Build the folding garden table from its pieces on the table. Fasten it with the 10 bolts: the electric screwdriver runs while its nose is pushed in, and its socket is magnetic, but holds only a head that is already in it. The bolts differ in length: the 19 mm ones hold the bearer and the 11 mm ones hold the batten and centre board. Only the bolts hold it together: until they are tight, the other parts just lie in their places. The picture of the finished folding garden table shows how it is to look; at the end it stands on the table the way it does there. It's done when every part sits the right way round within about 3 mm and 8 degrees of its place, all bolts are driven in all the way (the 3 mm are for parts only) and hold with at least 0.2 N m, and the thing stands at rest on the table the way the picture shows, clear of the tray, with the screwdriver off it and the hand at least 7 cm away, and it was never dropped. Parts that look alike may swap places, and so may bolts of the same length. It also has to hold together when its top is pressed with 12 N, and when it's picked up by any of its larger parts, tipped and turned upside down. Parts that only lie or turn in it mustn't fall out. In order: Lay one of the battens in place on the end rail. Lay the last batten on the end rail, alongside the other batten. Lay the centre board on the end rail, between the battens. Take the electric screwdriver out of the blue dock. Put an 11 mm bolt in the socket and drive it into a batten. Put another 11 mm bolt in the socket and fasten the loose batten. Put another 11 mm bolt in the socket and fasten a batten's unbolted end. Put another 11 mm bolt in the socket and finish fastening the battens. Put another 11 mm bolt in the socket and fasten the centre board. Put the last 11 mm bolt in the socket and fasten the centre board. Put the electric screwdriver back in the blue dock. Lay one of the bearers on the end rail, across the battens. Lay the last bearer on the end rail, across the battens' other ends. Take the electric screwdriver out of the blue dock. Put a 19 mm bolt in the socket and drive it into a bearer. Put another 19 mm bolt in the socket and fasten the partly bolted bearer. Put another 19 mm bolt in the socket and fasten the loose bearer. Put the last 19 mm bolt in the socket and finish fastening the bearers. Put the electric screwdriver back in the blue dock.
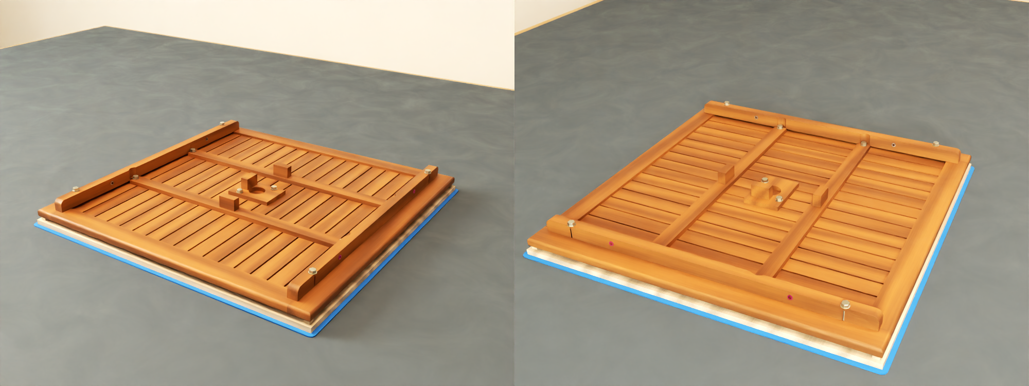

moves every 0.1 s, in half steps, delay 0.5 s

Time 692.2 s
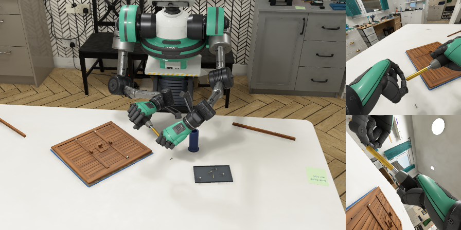C532 R455721579431561462477431431000t535565602i520537569m506535570r491530567l479528566e434722674 L489724558466587535576504564000t518462606i519449608m506456564r490457557l478459551e552693633

Rt498505496 Lm500500505r500501502l500500502
Rr498510484 Lm500500504r500503504l500500502
Rm500508487
Ri500506487 Lm500500502r500501503l501501503
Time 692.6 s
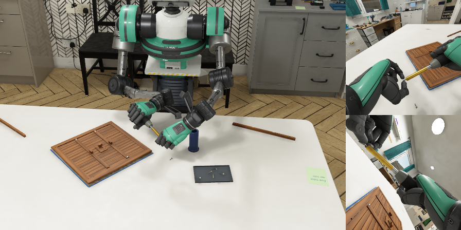C532 R455721579431561462476431431000t536565603i520537569m505535570r491530567l479528566e434722674 L489724558466587535577504564003t518467606i519442608m506456567r490458559l478459552e552693633

R497496505 L503500499r500500502l500500502
R491492511t499505497e487498501 L506500499r500499501l500500501
R481488521503500499500 L509496497500498500500r500499501
R474484526505500503500r499510484 L518488498498496499500
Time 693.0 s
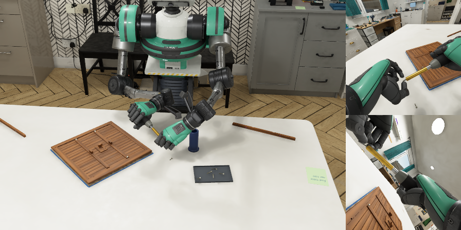C532 R455721579431561462476431431000t535565602i520537569m505535570r491530567l479528566e434722674 L489724558466587535577504564004t518467606i518439608m506456573r490460563l478461557e552693633

R468476517512500508500 L539472502497492498500e539512506
R465468499517502514500 L559452508493488496500
R465464477524502518500 L573436512492486495500
R467466467528500523500 L578428515490482493500
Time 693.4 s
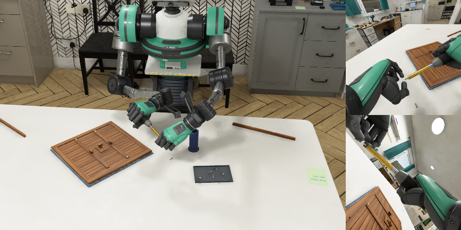C532 R454720581431561462476431431000t536565601i520537569m505535570r491530567l479528566e433722675 L490725558466587535576504564004t518467606i518439608m506456574r490460566l478461559e552693633

R466466461530500524500 L583426516488480492500
R467468459531500525500m501508486 L585428517488478490500
R468470460531500522500 L588432519488476490500
R467472462531500522500t498505498 L590438520488474490500
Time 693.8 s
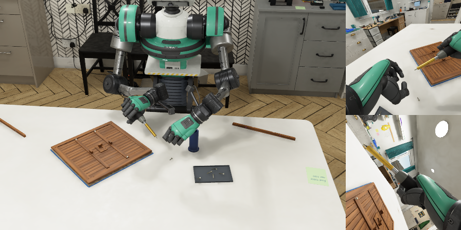C532 R447715583426559468481436425000t536565601i520537569m505535570r491530567l479528566e428722676 L499718558465589530572505569004t518467606i518439608m506456574r490460566l478461559e559695635

R466474464530498524500r499510484 L590442523486472489500
R466478464530498524500 L587446523484472485500
R467482462530498524500 L590452523482470484500
R466486461531500522500m500508487 L591460521481470485500
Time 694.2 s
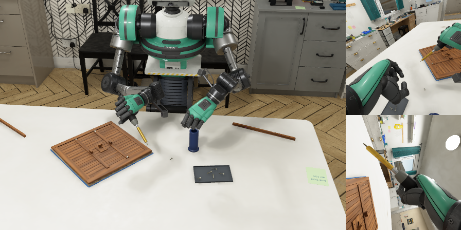C532 R441710576417552479490449415000t536565601i520537569m506535570r491530567l479528566e427717668 L513705560467592519563507577004t518467606i518439608m506456574r490460566l478461559e572698639

R466490461530500524500l498512482 L590468520481470485500
R463492462530500524500e490470472 L586472518481470485500
R463496462530498524500 L583476516481472485500
R462500463531498522500t498506496 L574480515483474486500
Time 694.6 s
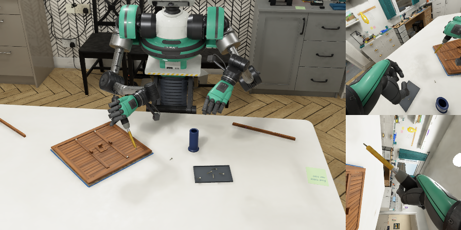C532 R433704568408538490498470405000t536565603i520537569m506535570r491530567l479528566e426712661 L533692564474597500546512588004t518467606i518439608m506456574r490460566l478461559e585699646

R466504464529498521500i499506486m499508487 L555486511488480490500
R468510468526498519500 L535494508493488493500
R476522475519498515500 L517498504
R485530483513498509500l499512481 L504498500498498499500
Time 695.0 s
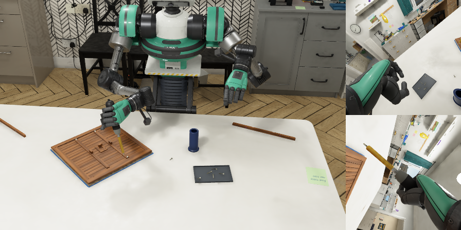C532 R425702560403522497501491400000t536565603i520537569m506535570r491530567l479528566e426706655 L552686567486597482528521594004t518467606i518439608m506456574r490460566l478461559e596698654

R494532494r500510484
R498524499 L499500502
R501516503i500506486
hold
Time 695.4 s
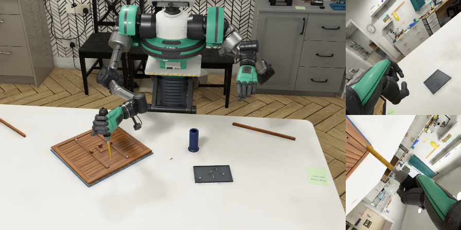C532 R418703553400507500501511401000t536565602i520537569m505535570r491530567l479528566e426701650 L562684569494596473518527594004t518467606i518439608m506456574r490460566l478461559e602698660

hold
Rm500508487
Rr499510484
hold
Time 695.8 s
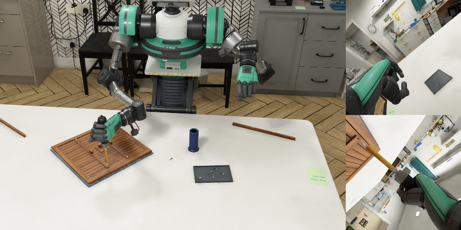C532 R417708551400504500501515401000t536565602i520537569m505535570r491530567l479528566e427701650 L562684569495596473518528594004t518467606i518439608m506456574r490460566l478461559e602698661

hold
hold
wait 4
Rt498505496m501508486
hold
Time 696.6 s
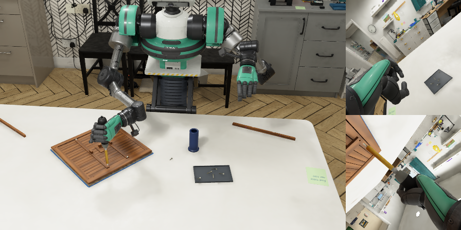C532 R417709551400504499501515401000t536565602i520537569m505535570r491530567l479528566e427701650 L562684569495596473518528594004t518467606i518439608m506456574r490460566l478461559e602698661

hold
hold
Rr498510484
Rt498504498m500508487
Ri501506486
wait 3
Rr499510484
Rm499508487
Ri500506487
R500500500
hold
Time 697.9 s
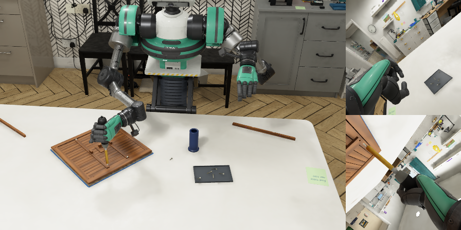C532 R417709551400504499501515401000t535565601i520537569m506535570r491530567l479528566e427701650 L562684569495596473518528594004t518467606i518439608m506456574r490460566l478461559e602698661

R499502502
hold
R499502502
R500502500
R500504500
hold
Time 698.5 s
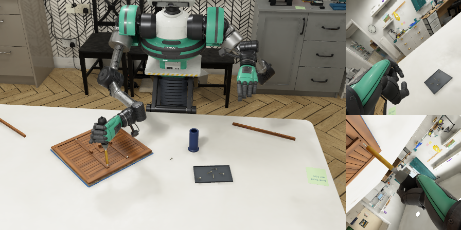C532 R417710551400504499501515401000t535565601i520537569m505535570r491530567l479528566e427701650 L562684569495596473518528594004t518467606i518439608m506456574r490460566l478461559e602698661

R500500500t498504498m500508486
R502500501
Rr500510484
R502500501
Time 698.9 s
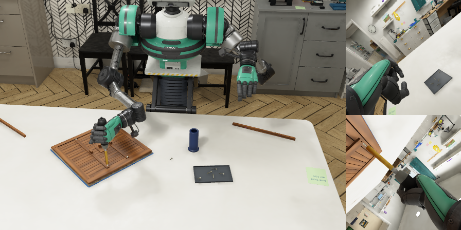C532 R417710551400504499501515401000t535565601i520537569m505535570r491530567l479528566e427701650 L562684569495596473518528594004t518467606i518439608m506456574r490460566l478461559e602698661

R500500500
R500500500
R500500500
Rr499510484
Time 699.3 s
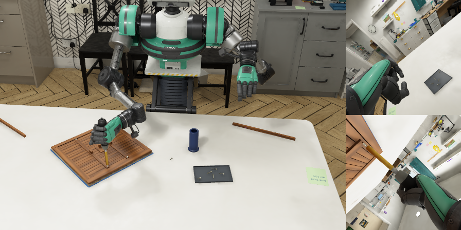C532 R417711551400504499501515401000t535565602i520537569m505535570r491530567l479528566e428701650 L562684569495596473518528594004t518467606i518439608m506456574r490460566l478461559e602698661

R499502502
hold
hold
Ri499506486l499513482
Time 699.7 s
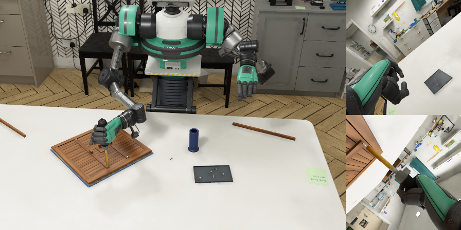C532 R417712551400504499501515401000t535565602i520537569m505535570r491530567l479528566e428701650 L562684569495596473518528594004t518467606i518439608m506456574r490460566l478461559e602698661

Rm501508487
Rt499505497
hold
hold
Rm500508487
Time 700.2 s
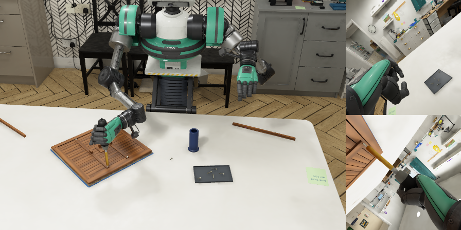C532 R417712551400505499501515401000t535565602i520537569m505535570r491530567l479528566e428701650 L562684569495596473518528594004t518467606i518439608m506456574r490460566l478461559e602698661

Ri500506486
hold
hold
Rr498510484
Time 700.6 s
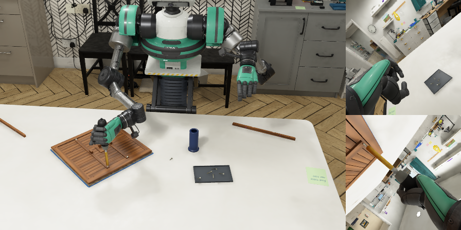C532 R417712551400505499501515401000t536565602i520537569m506535570r491530567l479528566e428702651 L562684569495596473518528594004t518467606i518439608m506456574r490460566l478461559e602698661

hold
hold
R502498501
R502494501
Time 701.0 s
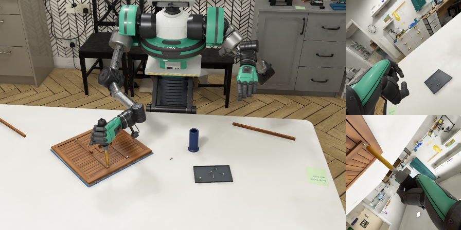C532 R417712551400505499501515401000t536565602i520537569m506535570r491530567l479528566e428702651 L562684569495596473518528594004t518467606i518439608m506456574r490460566l478461559e602698661

Rm499508487r499510484
R499492502
R499494502
hold
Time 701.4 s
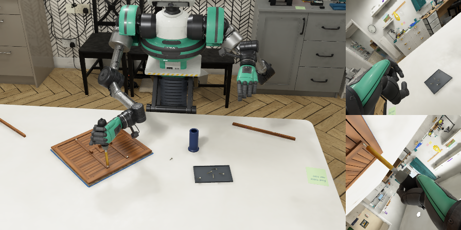C532 R417712551400505499501515401000t536565602i520537569m506535570r491530567l479528566e428702651 L562684569495596473518528594004t518467606i518439608m506456574r490460566l478461559e602698661

R500500500t498505498
Rl498512481
hold
R502498501
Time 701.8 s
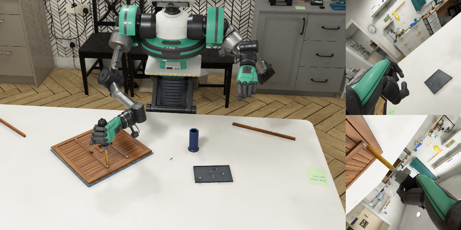C532 R417711551400504499501515401000t536565602i520537569m505535570r491530567l479528566e428702651 L562684569495596473518528594004t518467606i518439608m506456574r490460566l478461559e602698661

R501500503t498505496m500508487
hold
R499500502
Rt498505497
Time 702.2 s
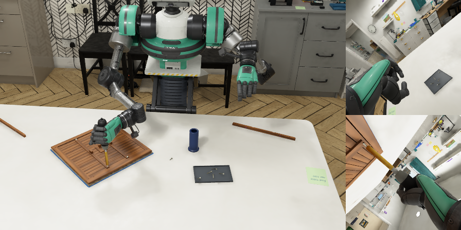C532 R417711551400504499501515401000t536565602i520537569m505535570r491530567l479528566e428702651 L562684569495596473518528594004t518467606i518439608m506456574r490460566l478461559e602698661

Rr500510484
Ri501506487
hold
hold
hold
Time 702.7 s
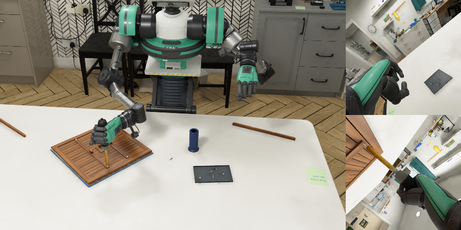C532 R417712552400504499501515401000t536565602i520537569m505535570r491530567l479528566e428702651 L562684569495596473518528594004t518467606i518439608m506456574r490460566l478461559e602698661

Rm500508487
Rr499510484l499513481
hold
Ri500506487
hold
R500500500
R500504500
R500508500
R501510503
R501508503
R500510500r498510484
R500512500
Rt498504498
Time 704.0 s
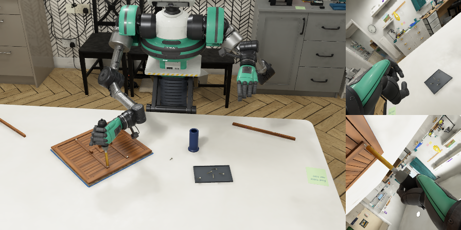C532 R417713551400504499501515401000t536565602i520537569m505535570r491530567l479528566e428702651 L562684569495596473518528594004t518467606i518439608m506456574r490460566l478461559e602698661

R500510500
hold
Rr499510484
hold
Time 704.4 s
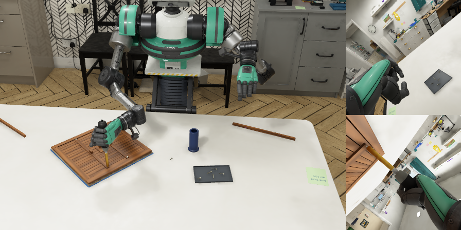C532 R417714552400505499501515401000t536565602i520537569m505535570r491530567l479528566e428702651 L562684569495596473518528594004t518467606i518439608m506456574r490460566l478461559e602698661

R502508501
R502510501i500506486
Rm501508486
hold
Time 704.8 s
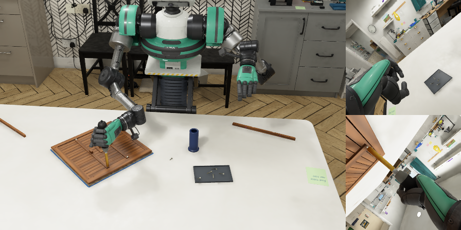C532 R417714552400505499501515401000t535565602i520537569m505535570r491530567l479528566e428702651 L562684569495596473518528594004t518467606i518439608m506456574r490460566l478461559e602698661

hold
Rr500510484
Rl498512482
Rt499505497
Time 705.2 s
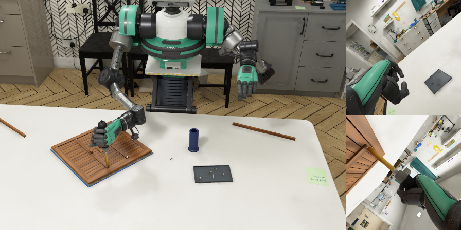C532 R417714552400505499501515401000t535565602i520537569m505535570r491530567l479528566e428702651 L562684569495596473518528594004t518467606i518439608m506456574r490460566l478461559e602698661

hold
R500510500m500508487
Rt498505497
R501508498r499510484
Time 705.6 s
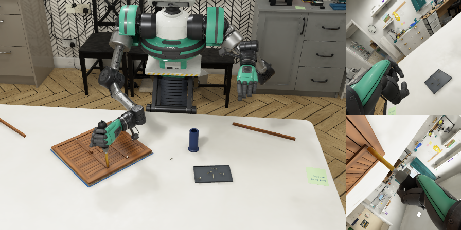C532 R417714552400505499502515401000t535565602i520537569m506535570r491530567l479528566e428702651 L562684569495596473518528594004t518467606i518439608m506456574r490460566l478461559e602698661

hold
hold
hold
Rl499512481
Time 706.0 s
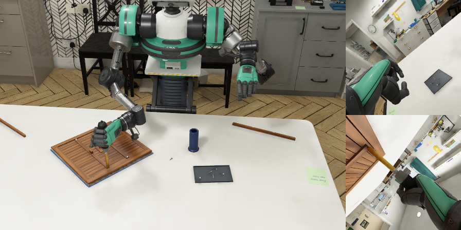C532 R417715552400505499502515401000t536565602i520537569m506535570r491530567l478528566e428702651 L562684569495596473518528594004t518467606i518439608m506456574r490460566l478461559e602698661

R502508501
R502510501m500508486
hold
hold
